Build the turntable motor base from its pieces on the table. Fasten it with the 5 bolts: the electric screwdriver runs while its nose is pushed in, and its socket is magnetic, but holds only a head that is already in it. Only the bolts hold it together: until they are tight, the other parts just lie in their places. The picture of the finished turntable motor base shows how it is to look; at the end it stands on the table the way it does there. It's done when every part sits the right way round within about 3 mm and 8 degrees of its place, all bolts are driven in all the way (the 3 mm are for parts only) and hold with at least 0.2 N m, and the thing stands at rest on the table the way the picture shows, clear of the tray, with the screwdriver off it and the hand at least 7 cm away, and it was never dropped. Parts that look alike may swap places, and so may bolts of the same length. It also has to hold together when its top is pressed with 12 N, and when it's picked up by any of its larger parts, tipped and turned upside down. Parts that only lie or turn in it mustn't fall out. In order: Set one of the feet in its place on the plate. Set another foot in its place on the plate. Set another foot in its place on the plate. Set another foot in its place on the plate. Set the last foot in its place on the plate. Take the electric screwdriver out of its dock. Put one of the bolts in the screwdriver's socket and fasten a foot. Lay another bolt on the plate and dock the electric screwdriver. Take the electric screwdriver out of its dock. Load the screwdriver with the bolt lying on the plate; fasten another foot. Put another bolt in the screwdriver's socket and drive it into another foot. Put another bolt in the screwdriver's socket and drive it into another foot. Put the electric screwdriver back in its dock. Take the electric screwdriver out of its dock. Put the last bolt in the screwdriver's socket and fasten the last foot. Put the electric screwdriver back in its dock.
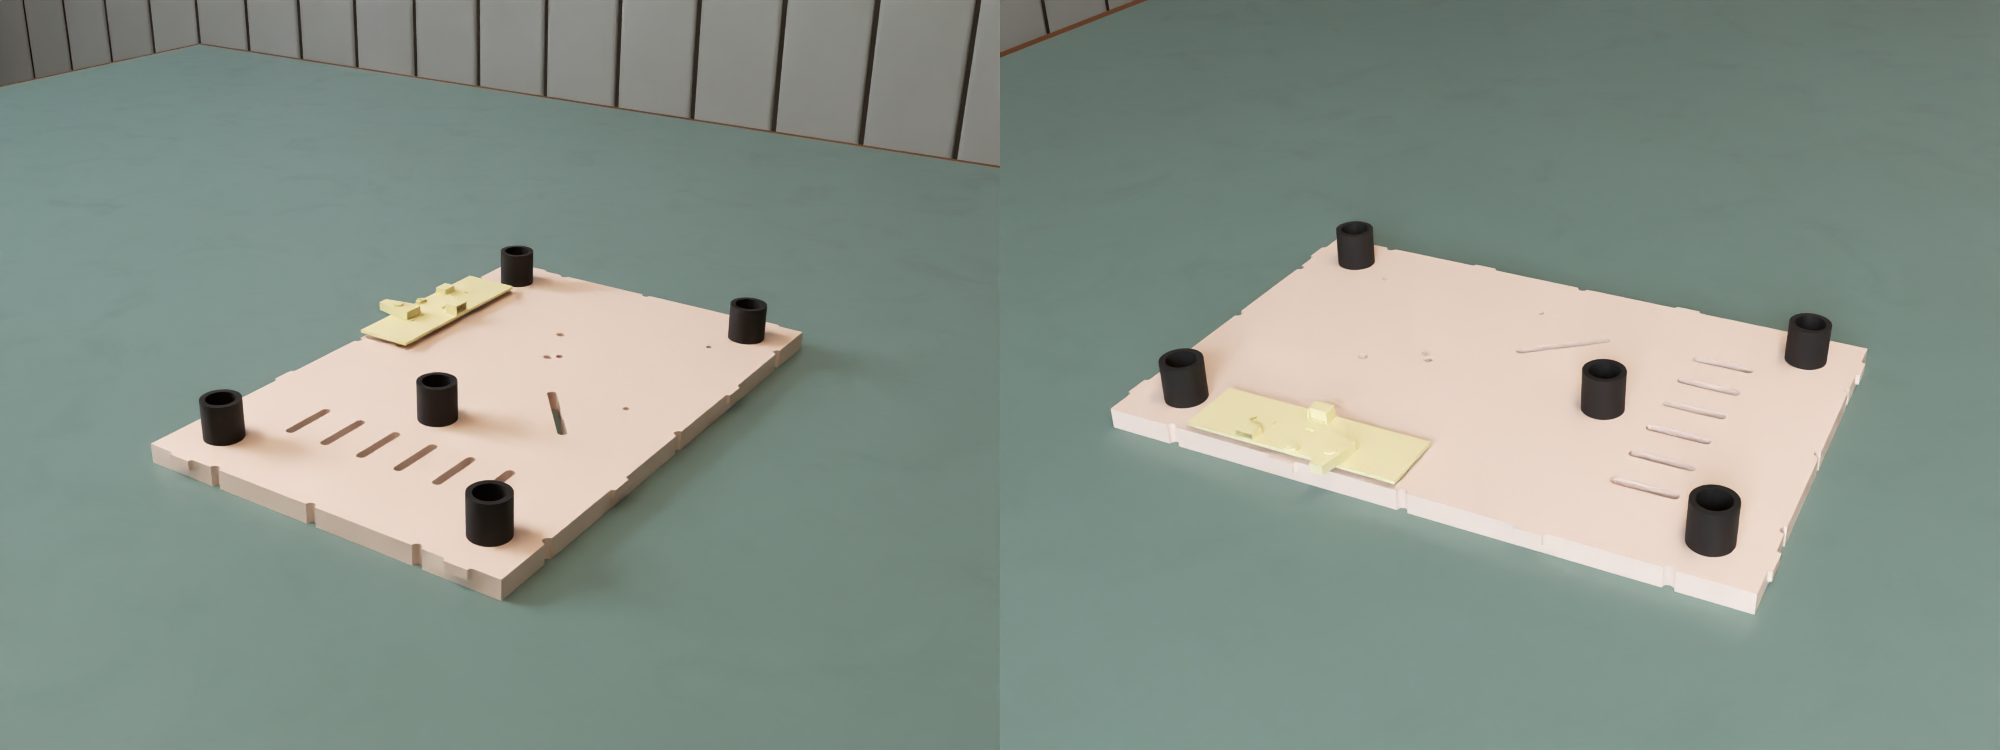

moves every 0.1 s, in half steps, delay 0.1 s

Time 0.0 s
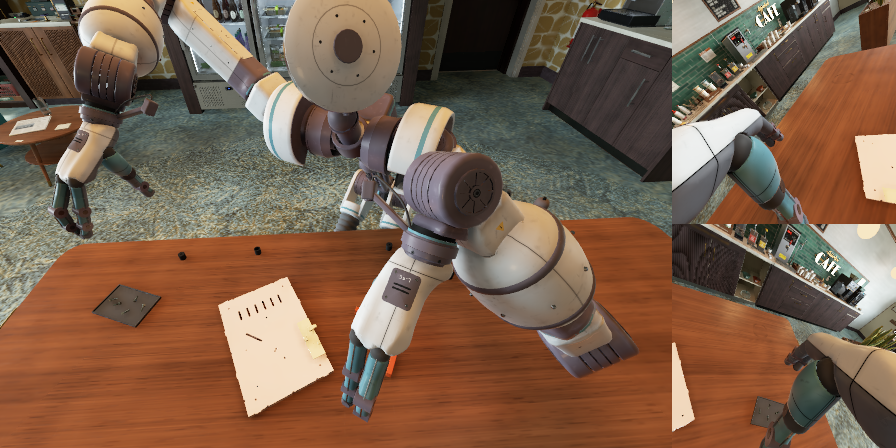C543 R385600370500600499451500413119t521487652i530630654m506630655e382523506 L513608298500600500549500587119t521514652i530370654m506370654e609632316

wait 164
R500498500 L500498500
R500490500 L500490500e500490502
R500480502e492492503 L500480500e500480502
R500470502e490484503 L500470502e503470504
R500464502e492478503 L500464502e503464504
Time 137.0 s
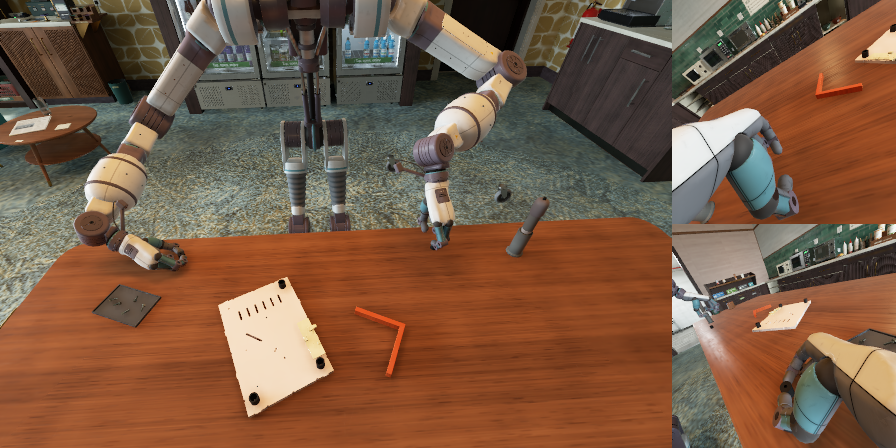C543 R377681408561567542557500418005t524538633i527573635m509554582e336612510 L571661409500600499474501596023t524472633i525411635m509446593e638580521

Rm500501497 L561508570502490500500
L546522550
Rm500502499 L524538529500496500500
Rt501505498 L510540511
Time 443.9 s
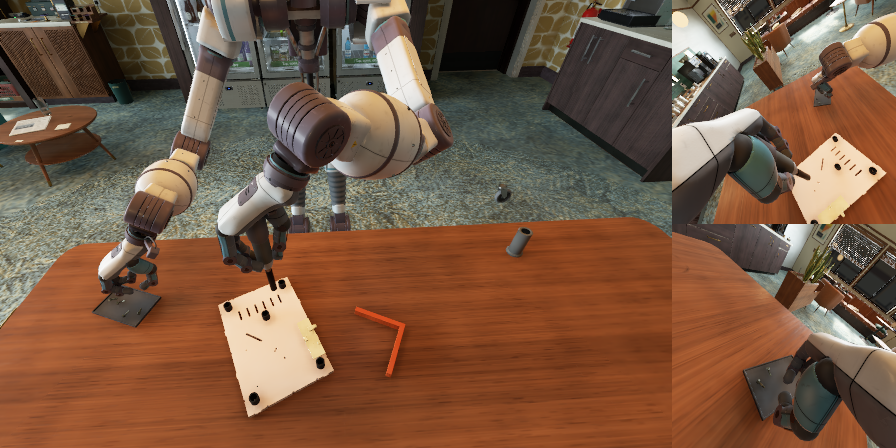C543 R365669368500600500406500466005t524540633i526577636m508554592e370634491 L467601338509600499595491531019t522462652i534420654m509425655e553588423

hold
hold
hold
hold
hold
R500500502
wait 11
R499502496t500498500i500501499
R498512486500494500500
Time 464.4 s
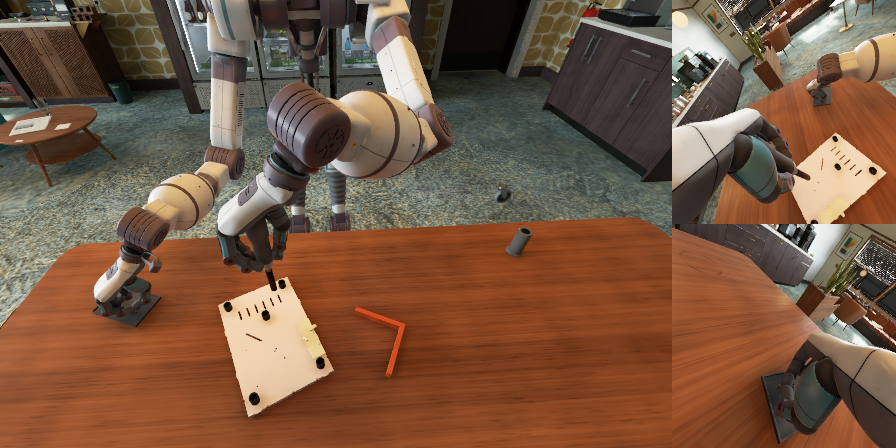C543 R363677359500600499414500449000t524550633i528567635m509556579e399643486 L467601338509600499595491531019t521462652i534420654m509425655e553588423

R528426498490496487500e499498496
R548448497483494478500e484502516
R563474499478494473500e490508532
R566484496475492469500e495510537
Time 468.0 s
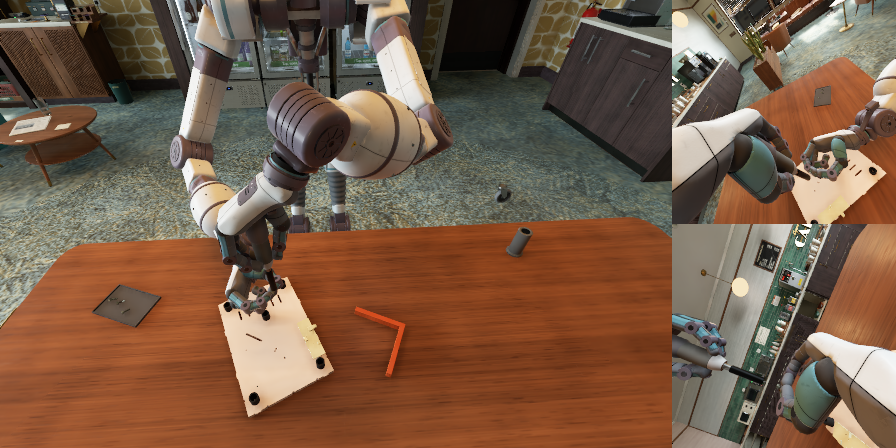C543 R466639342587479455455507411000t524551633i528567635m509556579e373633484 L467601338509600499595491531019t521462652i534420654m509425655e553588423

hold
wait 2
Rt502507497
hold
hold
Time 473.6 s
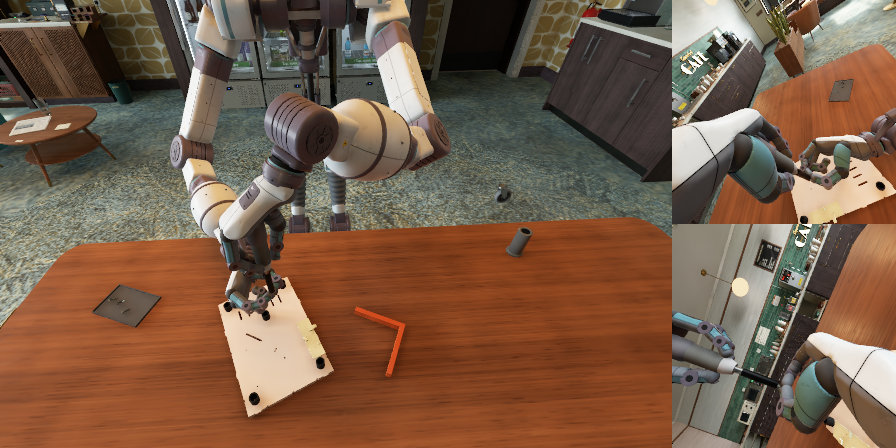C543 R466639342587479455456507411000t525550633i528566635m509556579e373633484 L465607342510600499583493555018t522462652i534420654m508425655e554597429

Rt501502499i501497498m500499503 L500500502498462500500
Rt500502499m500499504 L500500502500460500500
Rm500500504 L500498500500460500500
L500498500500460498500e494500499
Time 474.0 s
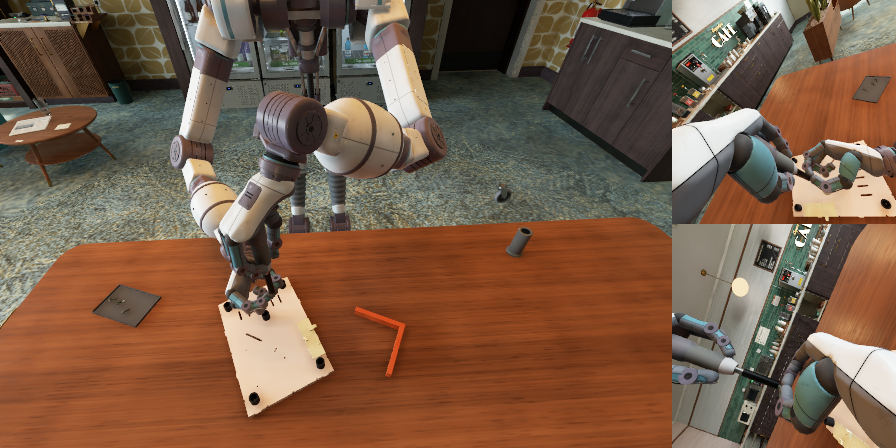C543 R466639342587479455456507411000t525550633i528566635m509555582e373633484 L465607342510600501565493576018t522462652i534420654m508426655e553599430

Rm500500502 L500498500498462498500e507488493
Rt500503499 L500498500500462498500e507484491
L500498500500464500500
L500498500500468500500e489496496
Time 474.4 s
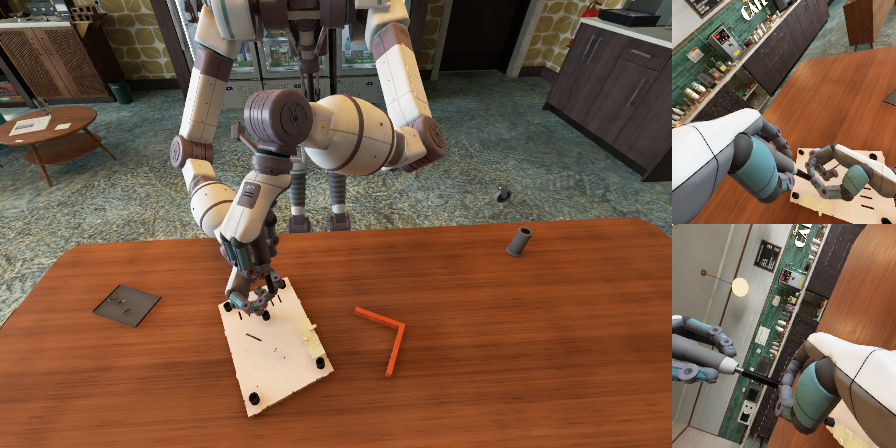C543 R466639342587479455455507411000t525550633i528566635m509555585e373633484 L465607342510599504541493591018t522462652i534420654m508426655e552598429

L500498500500476500500e497492494
L500496500500484498500e505484491
L500494500500490498500e511482490
hold
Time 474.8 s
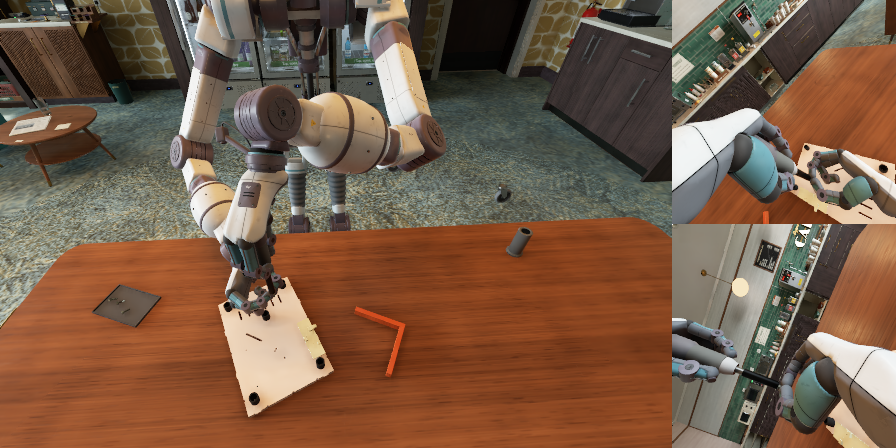C543 R466638342587479455455507411000t525550633i528566635m509555585e373633484 L465607342509599506524492597018t522462652i534420654m508426655e551596428

hold
hold
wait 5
L500496502
L500494502
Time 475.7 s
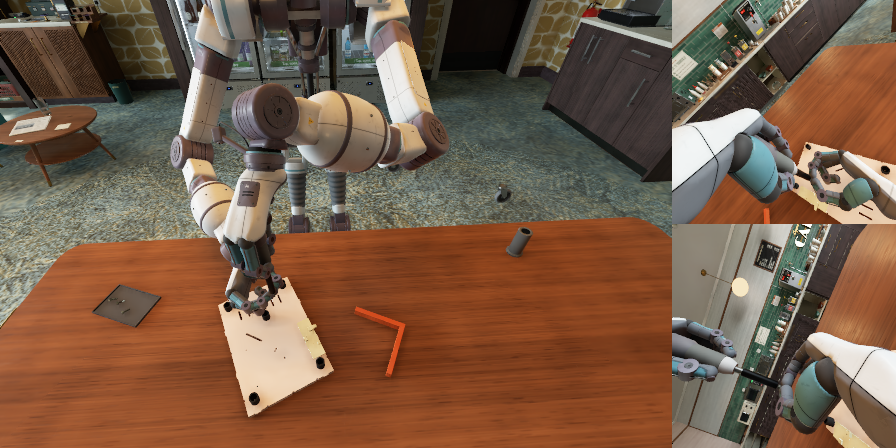C543 R466639342587479455455507411000t525550633i528566635m509555585e373633484 L465607342509599506522492597018t522462652i534420654m508426655e552595427

hold
hold
hold
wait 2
L500498500
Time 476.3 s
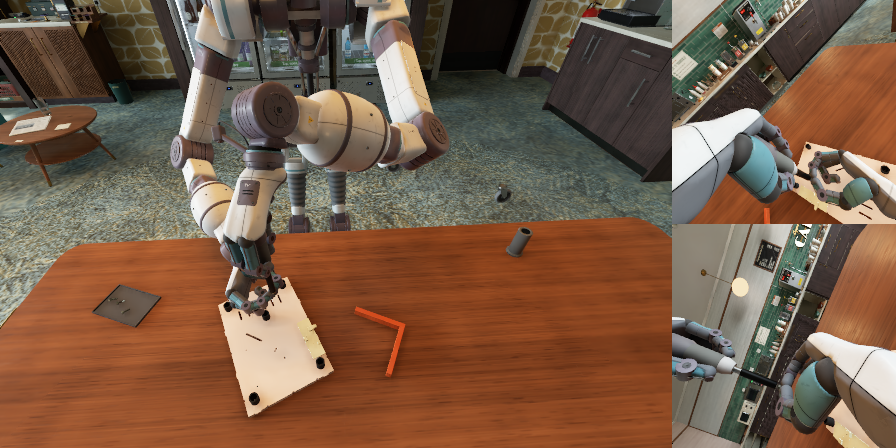C543 R466639342587479455455507411000t525550633i528566635m509555585e373633484 L465607342509599506522492597018t522462652i534420654m508426655e552595427

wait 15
L500498500
L502498500498500502500t504469488
L502500500
hold
L500500500
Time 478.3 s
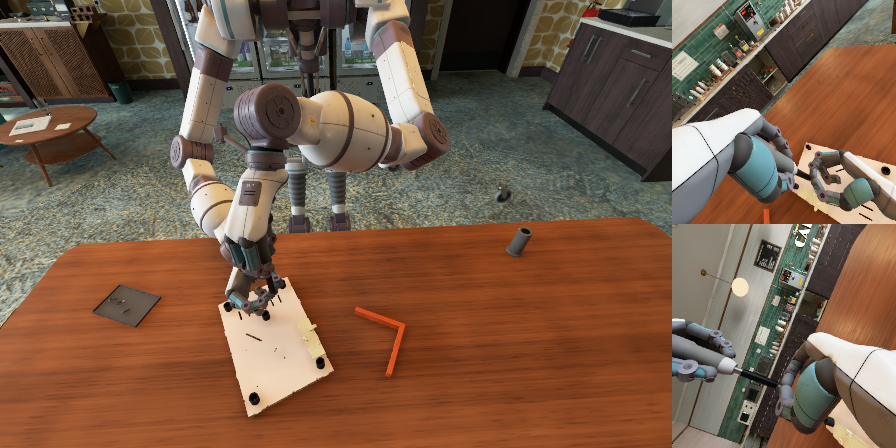C543 R466639342587479455455507411000t525550633i528566635m509555585e373633484 L466607342508600505522493597018t522462652i534420654m508426655e553595428

L498500500
L498502500500506500500
L500500500500520500500
L502498500500532500500e524490500
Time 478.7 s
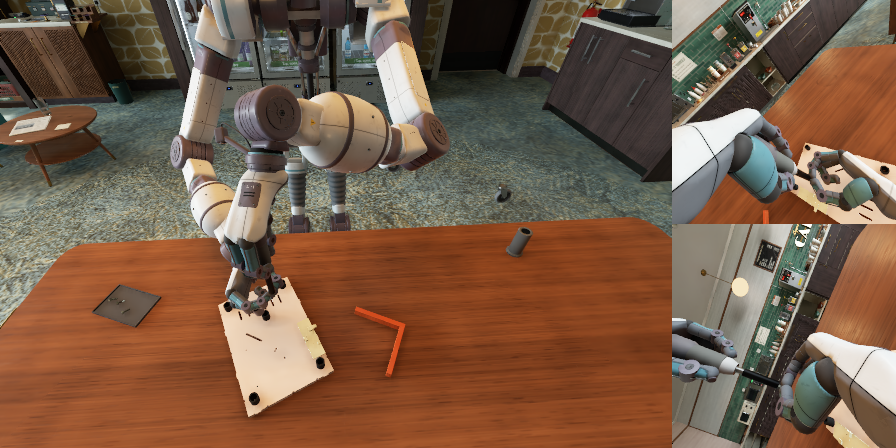C543 R466639342587479455455507411000t525550633i528566635m509555585e373633484 L465608342509600505528493596018t522462652i534420654m508426655e554595428

L502498500500538502500
L500498500500538502500
L500500500500540502500i496523491
L500500500500540500500
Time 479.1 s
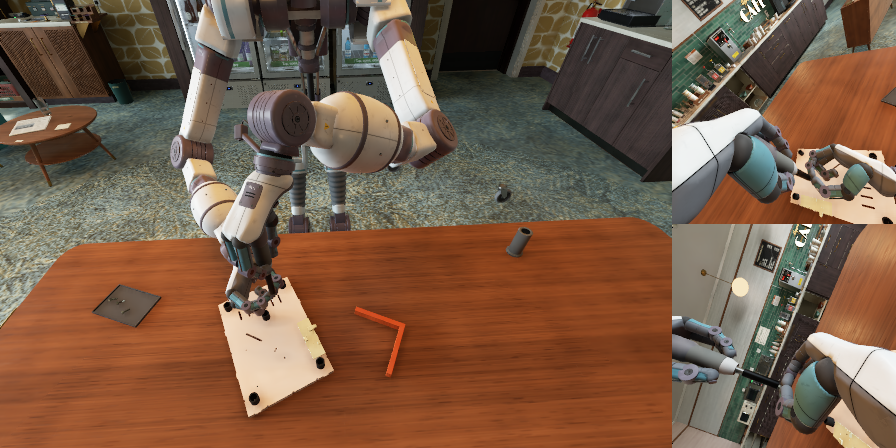C543 R466639342587479455455507411000t525550633i528566635m509555585e373633484 L466607342509600503549493587018t522462652i534420654m508426655e557594428

L500498500500540500500
L500498500500540502500
Rm500500501 L500498500502540502500
L500498500502538502500
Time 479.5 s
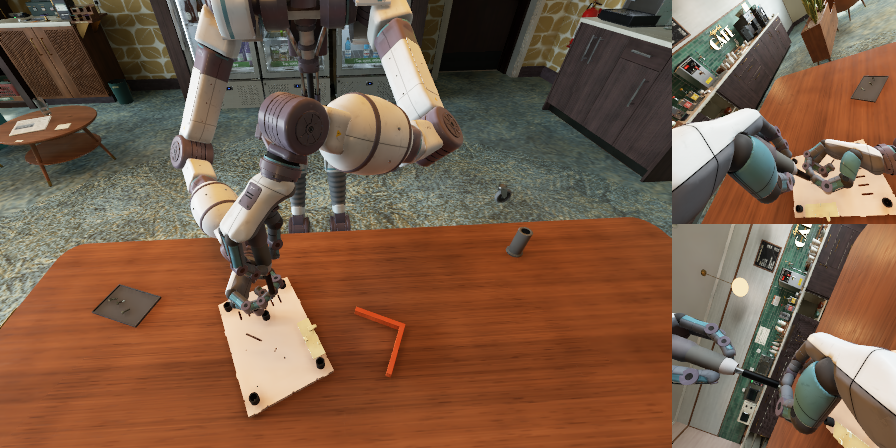C543 R466639342587479455455507411000t525550633i528566635m509555585e373633484 L465608342510600500574493567018t522462652i533420654m508426655e560591427

L500498500500538500500
L500498500500538500500
L498498500500538500500
L498498500500532502500
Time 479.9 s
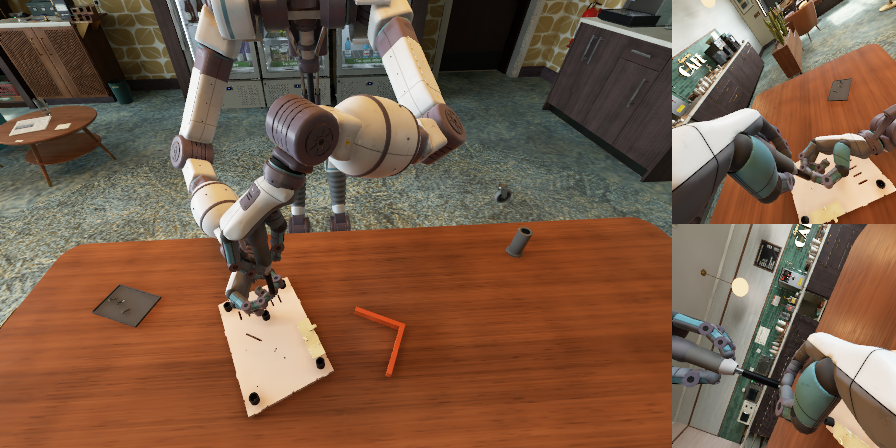C543 R466639342587479455455507411000t525550633i528566635m509555586e373633484 L465607342510599497589493545018t522462652i533420654m508426655e561589426

L500498500500526502500
Rt500503498 L502498500502518500500
L500496500502510500500
Rt500504498i500496498m500500499 L500494500500504500500
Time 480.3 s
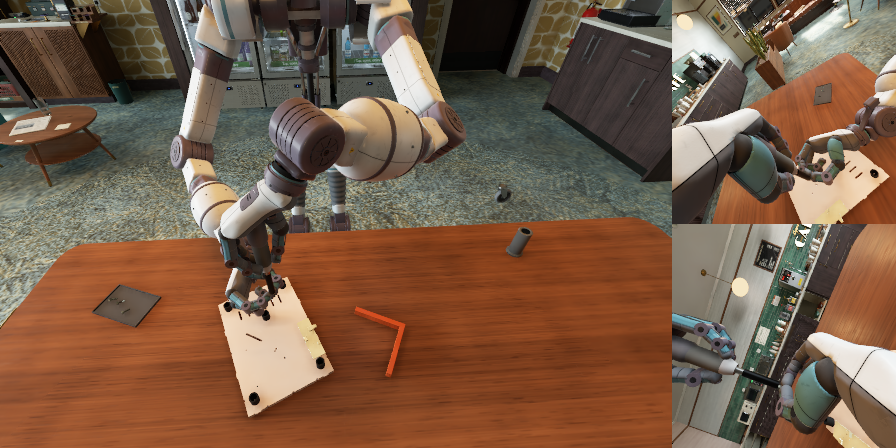C543 R466638342587479455455507411000t525550633i528566635m509555586e373633484 L465607342509600496594493532018t522462652i533420654m508426655e560588425

Rm500500498 L500496500
L500496500500500500500
Ri501495498m500500498
hold
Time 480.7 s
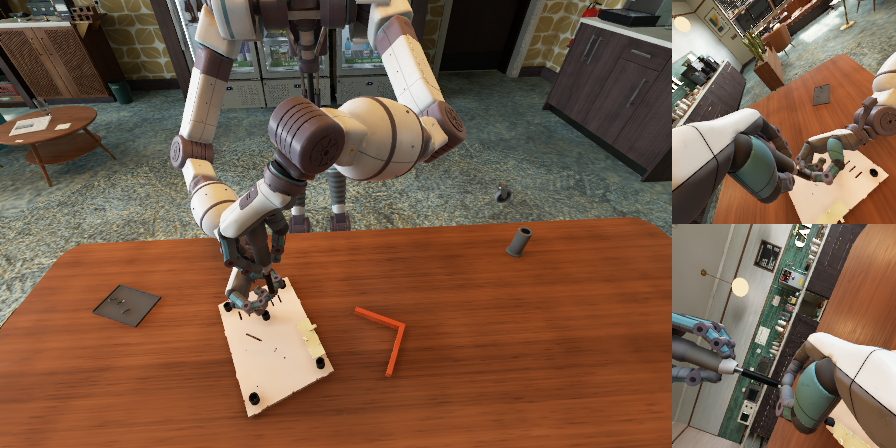C543 R466639342587479455455507411000t525550633i528566635m509555584e373633484 L465607342509600496595493531018t522462652i533420654m508426655e560587425

Rt501505497
Rt501506497i501495497
Rt501507497i501494497m500500499
Rt501507496i501494496 L500496502
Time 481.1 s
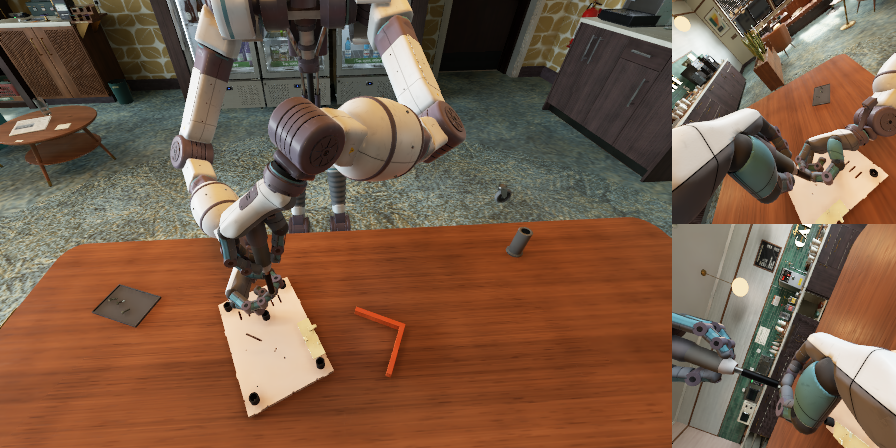C543 R466639342587479455455507411000t525550633i528566635m509555583e373633484 L465607341509600496595493531018t522462652i533420654m508426655e560587425

Rt501508496i501493496m500501498
L500496500t503469489
Rt501509495i502492495m500501498
Rm500500498
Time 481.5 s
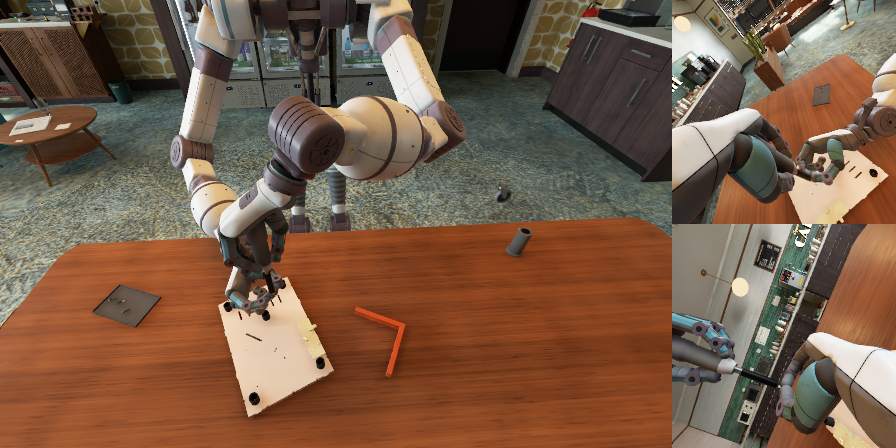C543 R466639342587479455455507411000t525550633i528566635m509556581e373633484 L465607342509600496595493531018t521462652i533420654m508425655e560587425

Rm500500498 Lt504469488
hold
hold
Rm500500499
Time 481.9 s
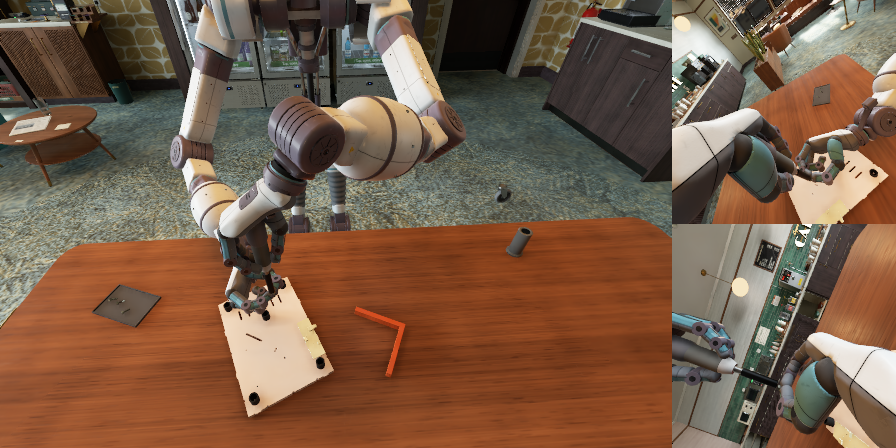C543 R466639342587479455455507411000t524550633i529566635m509556579e373633484 L465607341509600496595493531018t521461652i533420654m508425655e560587425

hold
hold
hold
hold
hold
Rt502509495 Lt505469488
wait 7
L502498502
L504498501500500502500
L506498501
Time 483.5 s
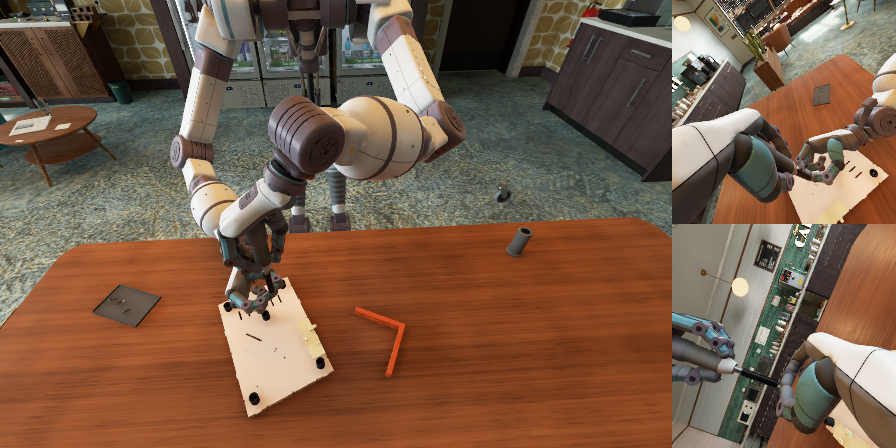C543 R466639342587479455455507411000t524550633i529566635m509556578e373633484 L465607342509600496595493531018t521461652i533420654m508425655e560588425

L504500501
hold
L498502500
L498500500500492500500
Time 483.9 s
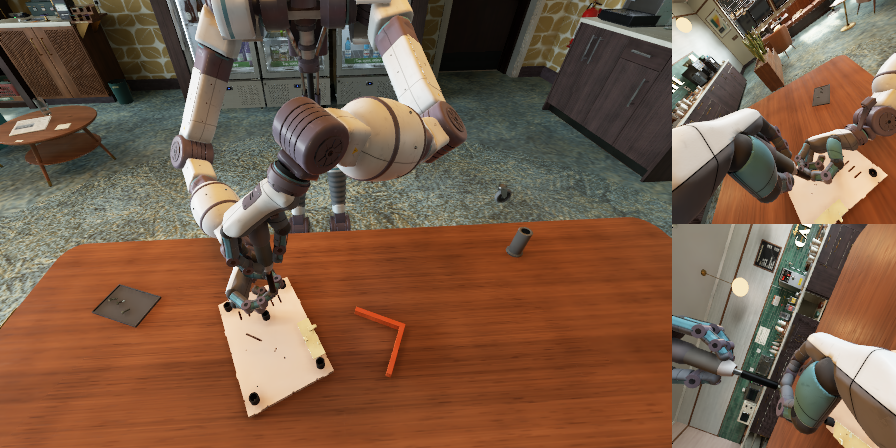C543 R466639342587479455455507411000t524550633i529566635m509556578e373633484 L466607342508600496595494531018t521461652i533420654m508425655e561588425

L500500500500478502500
L502498502500468502500
L502498502500462500500
L500500502500462500500e507506507
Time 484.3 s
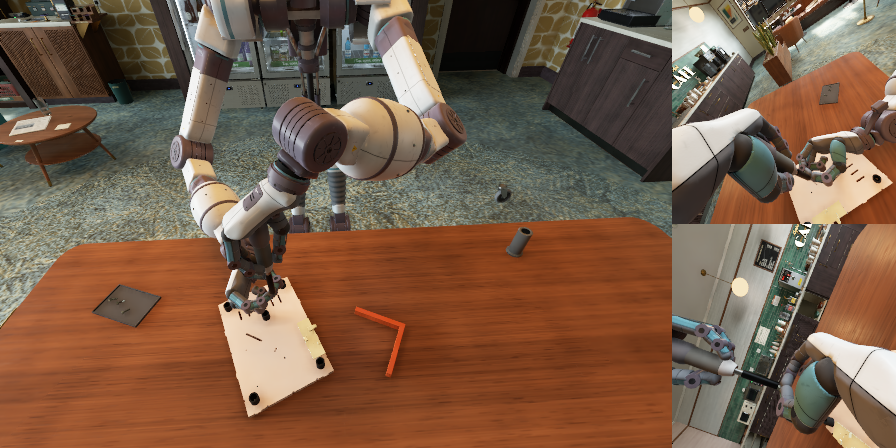C543 R466639342587479455455507411000t524550633i529566635m509556578e373633484 L466607342507600498590494543018t521461652i533420654m508425655e561589426

L498500502500460500500
L500500502500460500500
L500500502500460500500
L500500502500462498500i497523492
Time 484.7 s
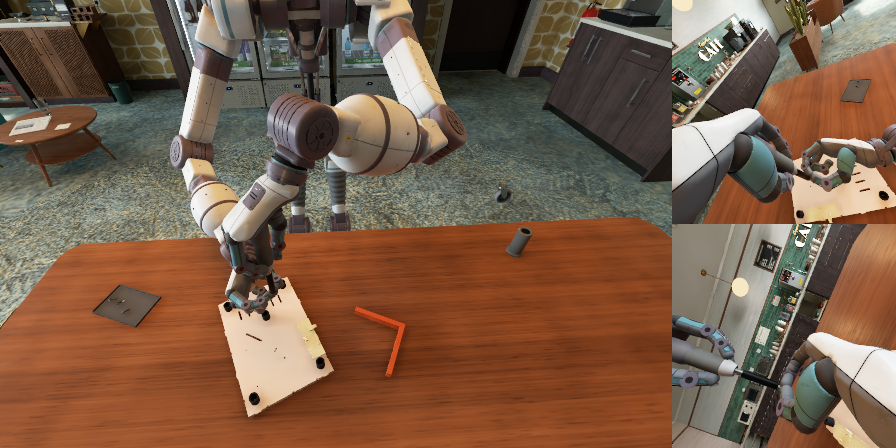C543 R466639342587479455455507411000t524550633i529566635m509556578e373633484 L466607342508600501572494569018t521461652i533420654m508425655e562592428

L498498502500462498500
Rt503509495 L498498502500462498500
L498500502498460500500t506469488
L500500502498462500500
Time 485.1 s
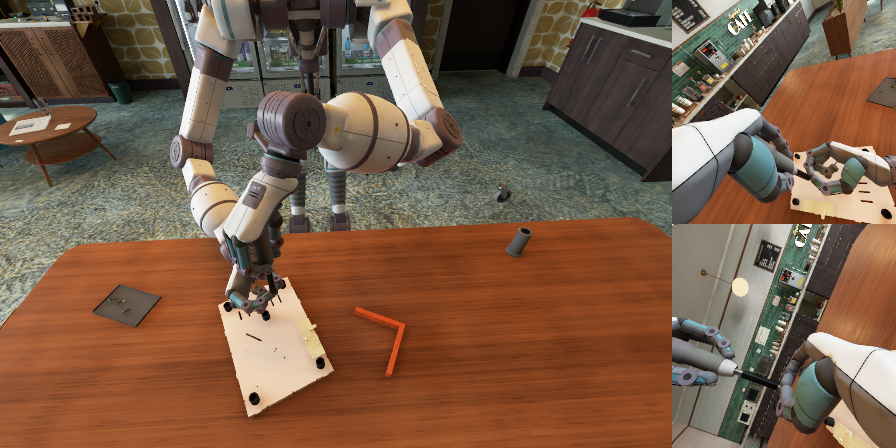C543 R466639342587479455455507411000t524550633i529566635m509556578e373633484 L466607342508600503554494584018t521461652i534420654m508425655e560593428

L500500502500464498500
L500498502500468498500
L498498500500474498500t505469488
L500498500500484500500
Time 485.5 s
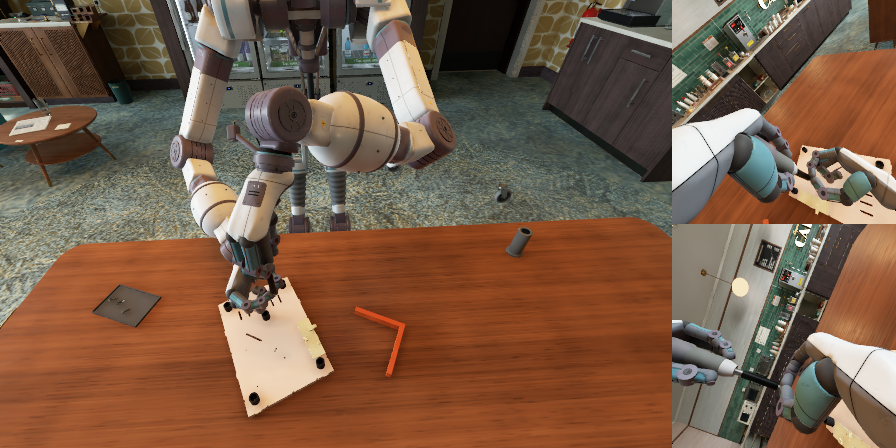C543 R466639342587479455455507411000t525550633i529566635m509556578e373633484 L466607343507600504528494596018t522461652i534420654m508425655e556595428

L500496500500490500500
hold
L500498502
hold
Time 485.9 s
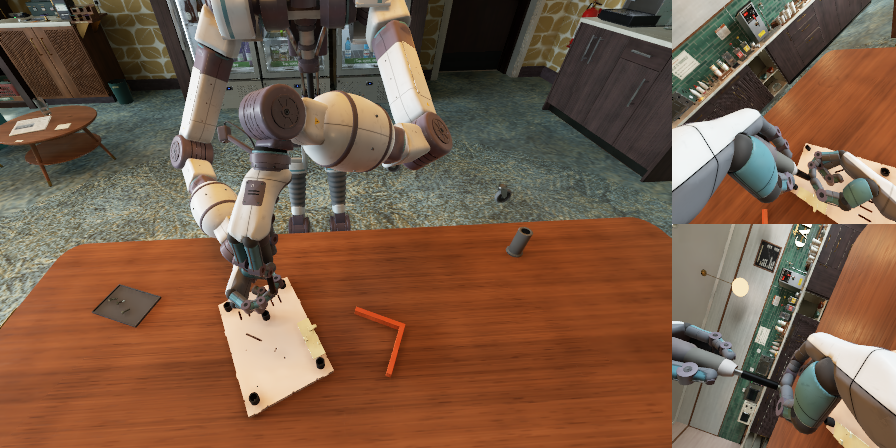C543 R466639342587479455455507411000t525550633i529566635m509556578e373633484 L466607343506600505522494597018t522461652i534420654m508425655e555595428

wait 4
L500496500
L500494500
hold
hold
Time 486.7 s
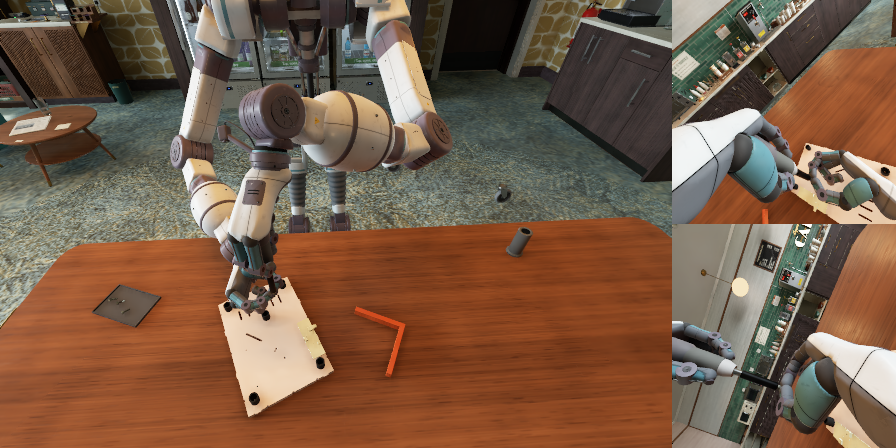C543 R466639342587479455455507411000t525550633i529566635m509556578e373633484 L466607343507600505522494597018t522461652i534420654m508425655e555595428

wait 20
L498496498502500500500
L498498498t504469488
hold
L500502500
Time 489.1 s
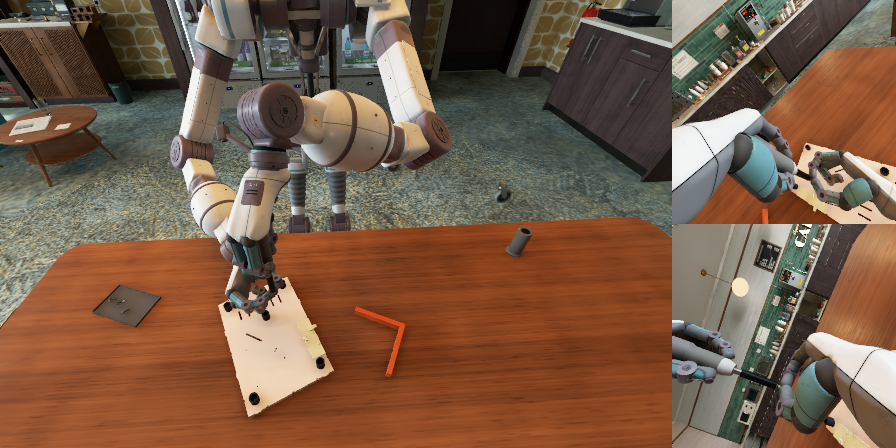C543 R466639342587479455455507411000t525550633i529566635m509556578e373633484 L466607342507600506522493597018t521461652i534420654m508425655e554595428

L500502500
L500500500500506500500t505469488
L500500500500520500500
Rt503509495 L500500500500532500500
